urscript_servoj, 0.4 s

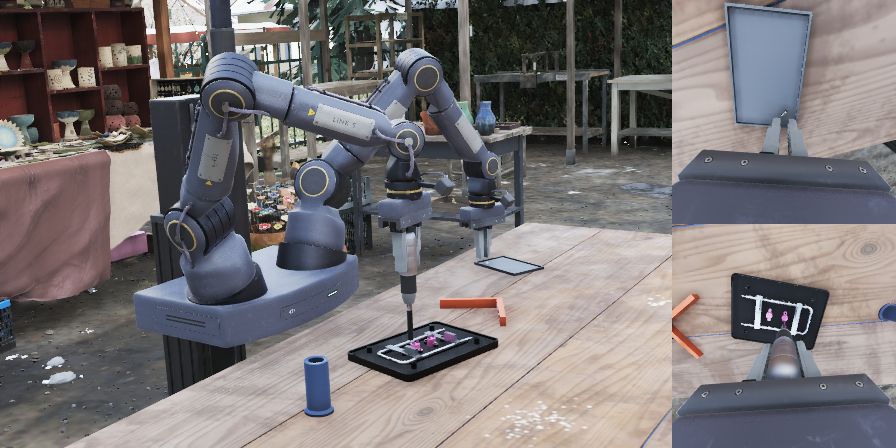R joints -1 35 29 94 -37 70 44, 464 -88 175, 0 -1 -100, 1 -100 1, 35. L joints 15 34 -51 102 25 40 82, 300 537 29, 0 0 -100, -40 -92 0, 10. Torso joints 455. Base. Camera 1277 -1398 583, -58 79 -21, 81 58 -6
servoj([-0.0255, 0.6045, 0.5003, 1.6382, -0.6392, 1.2145, 0.7736]) # right
rq_move(175) # right
servoj([0.2672, 0.5909, -0.8965, 1.7748, 0.4280, 0.6972, 1.4367]) # left
rq_move(232) # left
set_torso([0.455])
set_base([0.000, 0.000, 0.0000])

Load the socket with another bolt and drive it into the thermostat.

servoj([-0.0093, 0.6162, 0.5183, 1.6435, -0.6563, 1.2088, 0.7856]) # right
rq_move(255) # right
servoj([0.2662, 0.5915, -0.8970, 1.7747, 0.4277, 0.6973, 1.4379]) # left
set_base([0.000, 0.000, 0.0001])
